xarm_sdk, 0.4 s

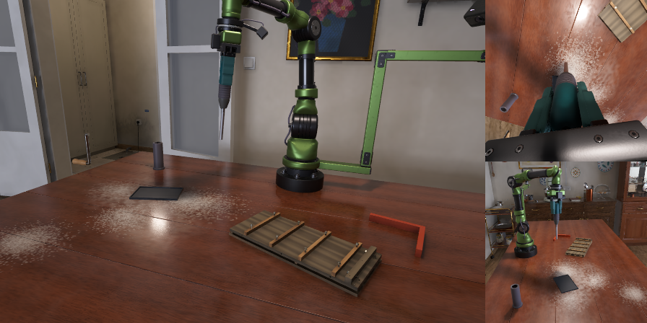R 243 -197 362, -2 -9 -100, 86 51 -6, 34. Camera 1030 119 371, -91 -30 -27, -32 95 3
arm.set_servo_cartesian([242.6, -197.3, 362.1, -176.3, 3.6, 121.0])
arm.set_gripper_position(306)

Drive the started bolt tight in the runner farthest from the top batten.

arm.set_servo_cartesian([284.9, -115.7, 344.3, -177.4, 2.0, 134.6])
arm.set_gripper_position(215)
